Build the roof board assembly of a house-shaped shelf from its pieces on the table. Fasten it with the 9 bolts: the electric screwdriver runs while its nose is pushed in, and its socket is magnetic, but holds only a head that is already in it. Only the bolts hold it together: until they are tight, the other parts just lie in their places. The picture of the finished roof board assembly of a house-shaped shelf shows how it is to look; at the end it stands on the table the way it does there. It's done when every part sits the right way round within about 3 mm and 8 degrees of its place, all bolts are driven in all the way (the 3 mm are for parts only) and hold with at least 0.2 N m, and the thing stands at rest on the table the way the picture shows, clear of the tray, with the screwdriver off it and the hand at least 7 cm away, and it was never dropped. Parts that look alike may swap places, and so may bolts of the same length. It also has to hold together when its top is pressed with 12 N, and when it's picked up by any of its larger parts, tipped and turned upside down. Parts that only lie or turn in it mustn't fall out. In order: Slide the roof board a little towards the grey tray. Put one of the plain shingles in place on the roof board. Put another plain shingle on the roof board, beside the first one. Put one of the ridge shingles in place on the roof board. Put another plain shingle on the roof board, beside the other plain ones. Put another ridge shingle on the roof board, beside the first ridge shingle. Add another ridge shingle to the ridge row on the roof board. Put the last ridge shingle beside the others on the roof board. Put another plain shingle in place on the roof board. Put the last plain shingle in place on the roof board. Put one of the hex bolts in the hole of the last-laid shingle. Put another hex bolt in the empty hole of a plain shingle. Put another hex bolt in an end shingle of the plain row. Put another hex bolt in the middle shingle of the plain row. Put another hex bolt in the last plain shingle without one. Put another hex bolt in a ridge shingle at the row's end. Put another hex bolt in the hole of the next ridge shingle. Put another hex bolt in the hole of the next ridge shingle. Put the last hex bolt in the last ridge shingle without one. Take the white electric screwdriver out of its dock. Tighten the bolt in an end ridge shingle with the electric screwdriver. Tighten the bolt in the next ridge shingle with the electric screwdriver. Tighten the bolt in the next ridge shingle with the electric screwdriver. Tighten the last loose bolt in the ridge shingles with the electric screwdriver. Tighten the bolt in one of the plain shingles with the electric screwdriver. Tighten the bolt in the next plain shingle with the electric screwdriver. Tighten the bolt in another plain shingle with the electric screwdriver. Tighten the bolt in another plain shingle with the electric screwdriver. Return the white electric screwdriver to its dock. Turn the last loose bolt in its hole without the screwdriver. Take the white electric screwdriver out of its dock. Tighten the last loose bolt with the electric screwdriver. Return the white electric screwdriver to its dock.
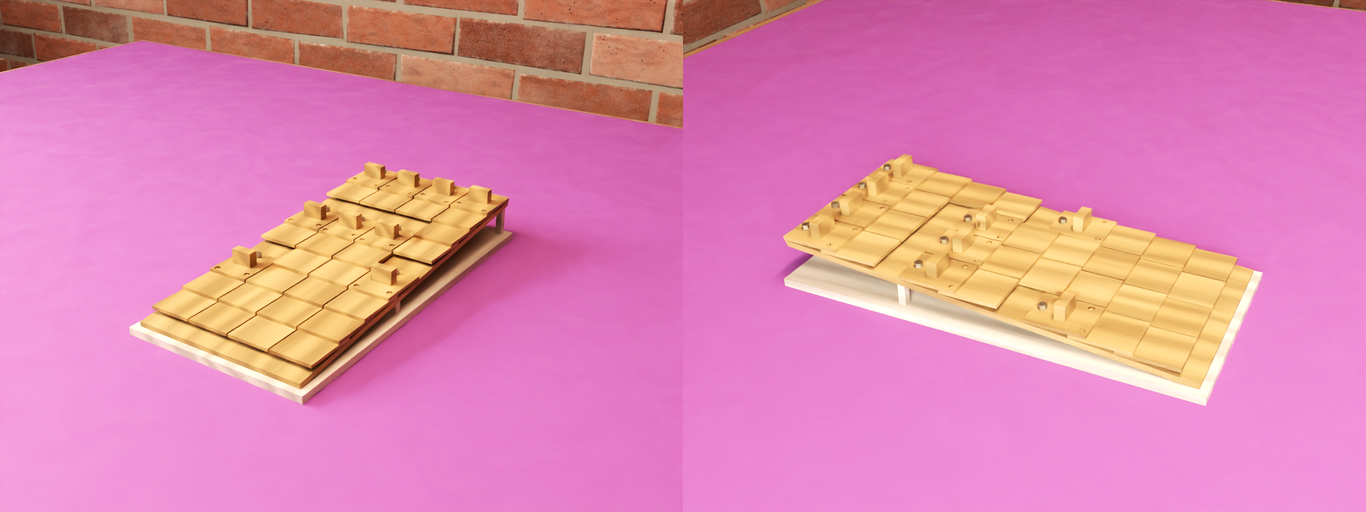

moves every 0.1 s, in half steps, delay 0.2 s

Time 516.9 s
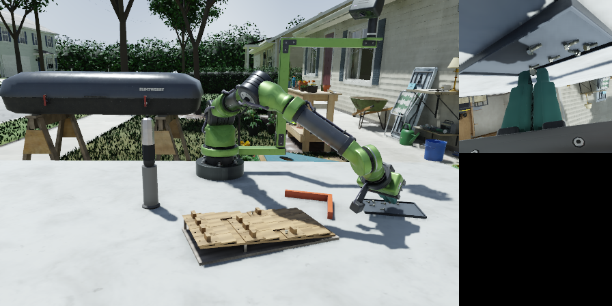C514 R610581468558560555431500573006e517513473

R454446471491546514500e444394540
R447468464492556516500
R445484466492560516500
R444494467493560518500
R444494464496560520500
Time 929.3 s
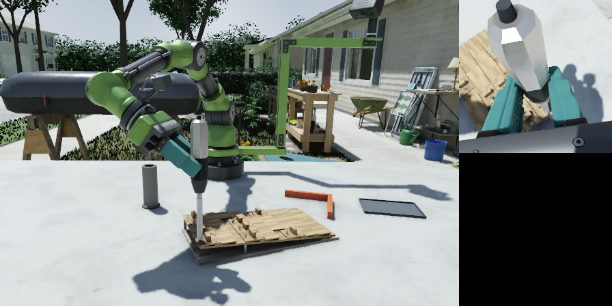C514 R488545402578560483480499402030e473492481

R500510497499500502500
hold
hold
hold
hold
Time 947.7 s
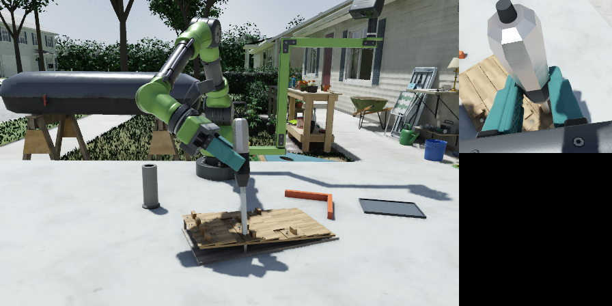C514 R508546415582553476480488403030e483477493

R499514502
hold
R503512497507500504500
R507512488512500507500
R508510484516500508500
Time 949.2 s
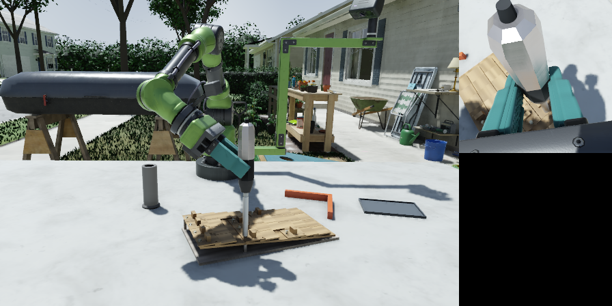C514 R510547410579559483480500402030e485481488

hold
R500512500
hold
hold
hold
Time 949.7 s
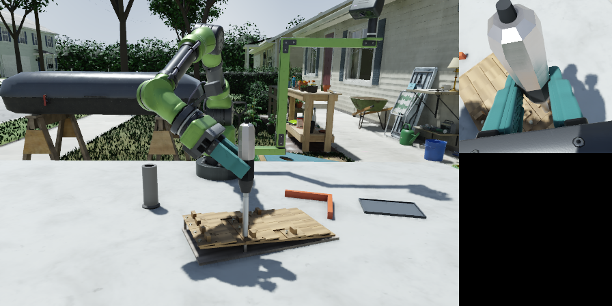C514 R510547410579560484480500402030e485481488

hold
hold
hold
hold
hold
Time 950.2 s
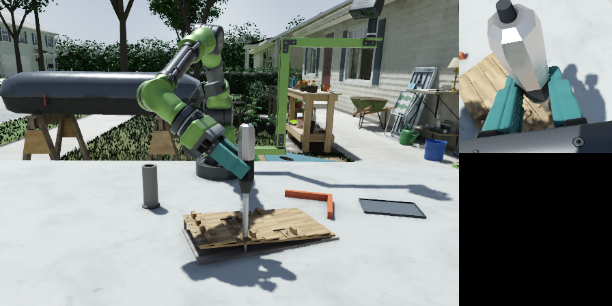C514 R510547410579560484480500402030e485481487

R500512500
hold
R500512500
hold
hold
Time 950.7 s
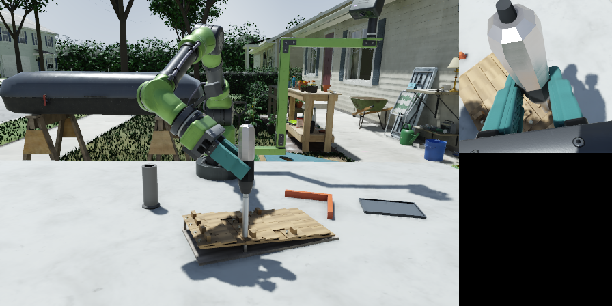C514 R510548410579560484480500402030e485481487

hold
hold
hold
hold
hold
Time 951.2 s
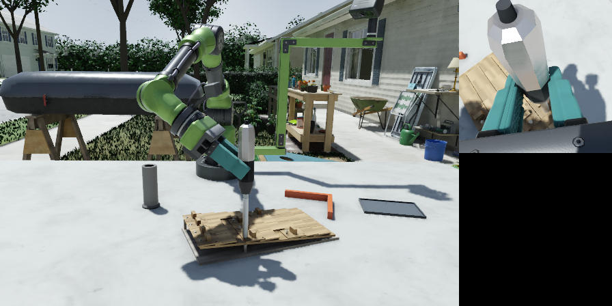C514 R510548410579560484480500402030e485481487

hold
hold
hold
hold
hold
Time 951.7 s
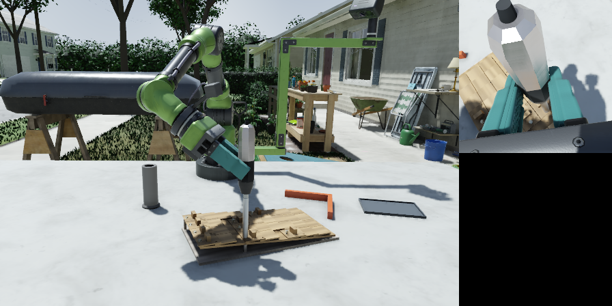C514 R510548410579560484481500402030e485482487

hold
hold
hold
hold
hold
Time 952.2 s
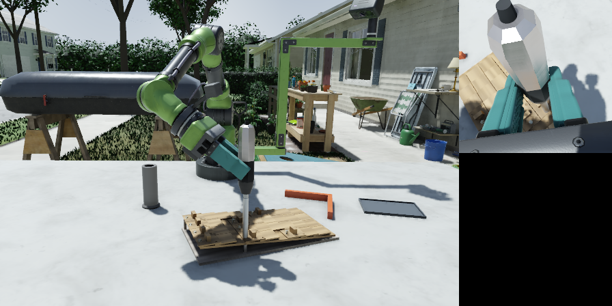C514 R510548410579560484480500402030e485482487

hold
hold
hold
hold
hold
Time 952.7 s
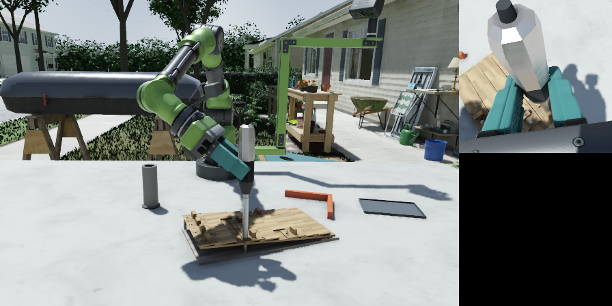C514 R510548410579560484480500402030e485481487

hold
hold
hold
hold
hold
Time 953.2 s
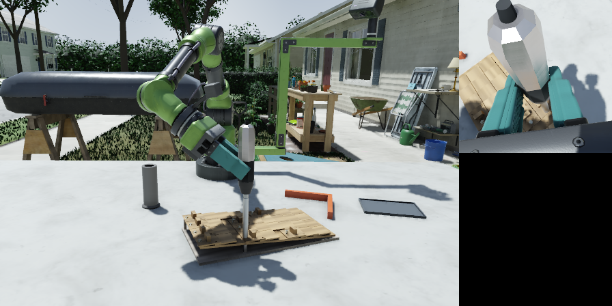C514 R510548410579560484480500402030e485481487

hold
hold
hold
hold
hold
hold
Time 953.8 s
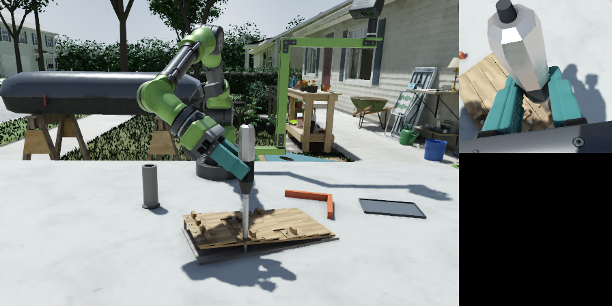C514 R510548410579560484480500402030e485481487

hold
hold
R500508500
R504500498500500503500
R510496498502500507500
R522500495502500517500
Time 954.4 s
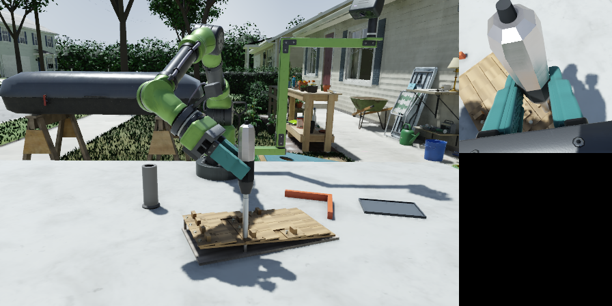C514 R510547410579560484480500402030e485481487

R533504491504500524500
R537506489506500528500
R536508491503500528500
R536510491503500528500
R533510491503500525500
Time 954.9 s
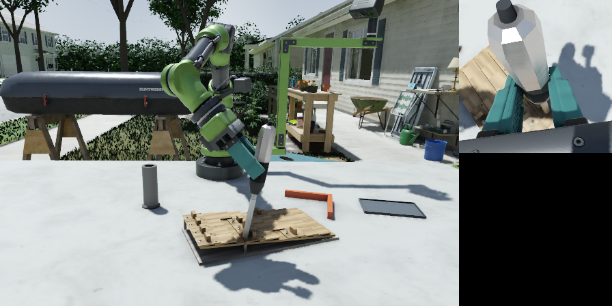C514 R517548408565575487480501402030e493480488

R526508493502500520500
R519504495500500513500
R510498498
R503488500
R500476500498500499500
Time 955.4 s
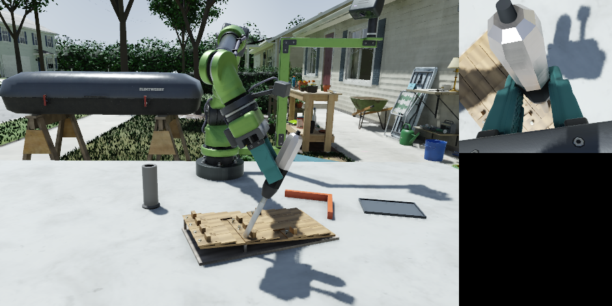C514 R524550407549587490480500402030e502482488

R495466506499500494500
R471460520495500478500
R448464535493500461500
R437476542491500454500
R441488537491500457500
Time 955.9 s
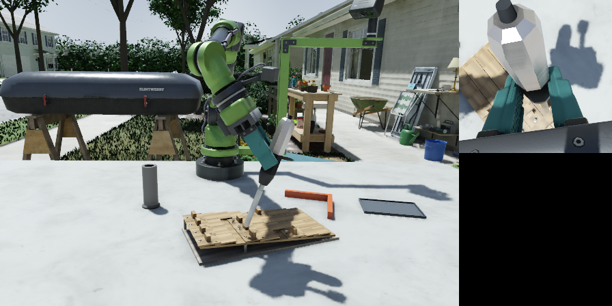C514 R520542410558580487479499402030e499478491

R459502526494500469500
R479512514497500485500
R492510506499500494500
hold
hold
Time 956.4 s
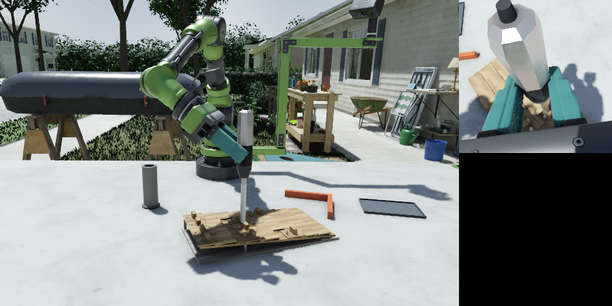C514 R509542417578560483479500402030e486475494

R500498500
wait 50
R503500503500500503500
R508504506500500510500
R512508507497500516500
R516510508498500519500
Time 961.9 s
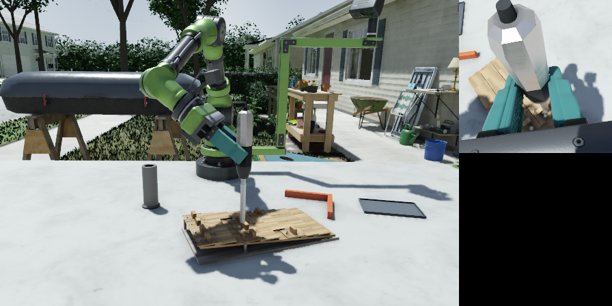C514 R509542417577561483479500402030e486475494

R513508506500500516500
R507504504
R502502501499500502500
R500500500
hold
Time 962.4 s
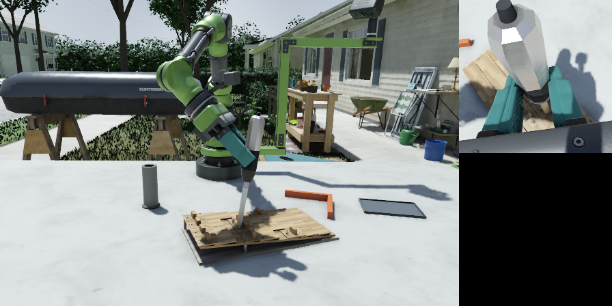C514 R512545419569571483479496402030e491472498

hold
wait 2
R502500501
R502502501
R502502501
R500504500
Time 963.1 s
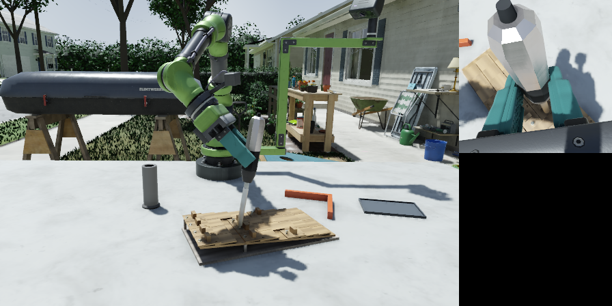C514 R513545419569571482479496402030e491472498

R500506500
R499508502
R499512502
R499512502
R499512502
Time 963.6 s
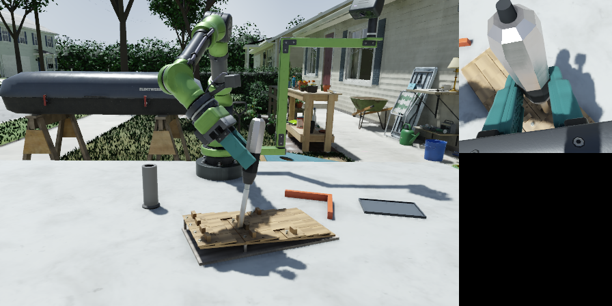C514 R513546419569570482479495402030e491473497

hold
R490510502503500497500
R485508503505500491500
R480508502504500485500
R480508499503498484500
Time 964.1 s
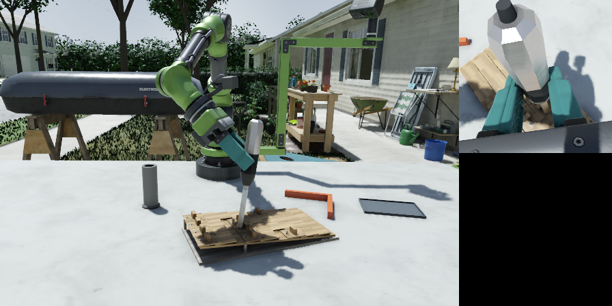C514 R511547419570569482479495402030e490473497

R483508499501500486500
R487506500502500491500
R492508501502500494500
R497510500
hold
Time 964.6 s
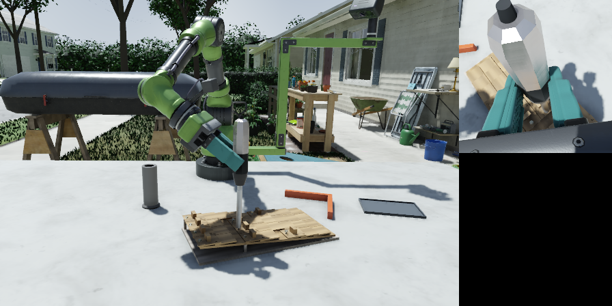C514 R507546419578560483479499402030e485476494

hold
hold
hold
hold
hold
